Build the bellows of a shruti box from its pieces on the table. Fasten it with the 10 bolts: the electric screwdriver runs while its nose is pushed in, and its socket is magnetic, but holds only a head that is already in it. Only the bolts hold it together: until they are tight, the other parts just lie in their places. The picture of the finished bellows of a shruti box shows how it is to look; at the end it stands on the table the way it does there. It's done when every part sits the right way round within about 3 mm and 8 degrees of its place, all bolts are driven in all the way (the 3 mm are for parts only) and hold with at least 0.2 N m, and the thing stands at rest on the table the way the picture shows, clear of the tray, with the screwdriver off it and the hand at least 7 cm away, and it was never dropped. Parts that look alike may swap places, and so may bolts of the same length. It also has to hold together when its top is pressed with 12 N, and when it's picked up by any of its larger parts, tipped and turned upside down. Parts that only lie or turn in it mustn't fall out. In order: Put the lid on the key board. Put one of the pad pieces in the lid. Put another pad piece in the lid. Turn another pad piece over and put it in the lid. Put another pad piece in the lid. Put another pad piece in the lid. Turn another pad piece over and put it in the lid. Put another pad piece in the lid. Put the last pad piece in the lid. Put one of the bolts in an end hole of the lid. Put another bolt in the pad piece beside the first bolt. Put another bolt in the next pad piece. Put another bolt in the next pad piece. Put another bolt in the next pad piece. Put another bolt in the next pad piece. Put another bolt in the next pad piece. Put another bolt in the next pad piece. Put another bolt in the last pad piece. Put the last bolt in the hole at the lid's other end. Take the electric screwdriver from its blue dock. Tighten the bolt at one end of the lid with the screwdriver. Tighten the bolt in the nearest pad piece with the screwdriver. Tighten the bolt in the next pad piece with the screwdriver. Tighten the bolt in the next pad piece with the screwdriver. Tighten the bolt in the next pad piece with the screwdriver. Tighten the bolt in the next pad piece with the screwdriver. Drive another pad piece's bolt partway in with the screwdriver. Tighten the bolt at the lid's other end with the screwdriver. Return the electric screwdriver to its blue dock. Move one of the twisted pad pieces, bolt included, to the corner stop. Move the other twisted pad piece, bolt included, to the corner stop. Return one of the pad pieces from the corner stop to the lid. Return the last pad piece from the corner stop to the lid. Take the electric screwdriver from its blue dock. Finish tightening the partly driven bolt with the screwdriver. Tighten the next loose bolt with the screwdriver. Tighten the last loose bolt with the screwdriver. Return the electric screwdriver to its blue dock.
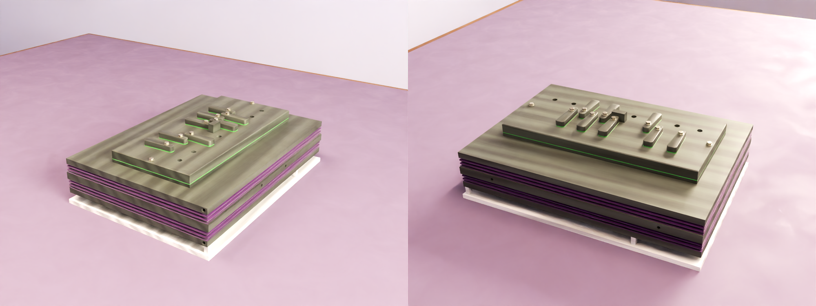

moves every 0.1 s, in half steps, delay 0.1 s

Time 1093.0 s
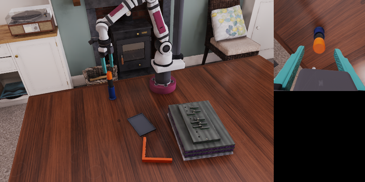C536 R453663522501600500457500410062

hold
hold
hold
hold
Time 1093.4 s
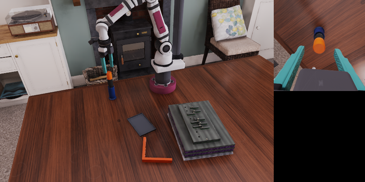C536 R453663522501600500457500410062

done
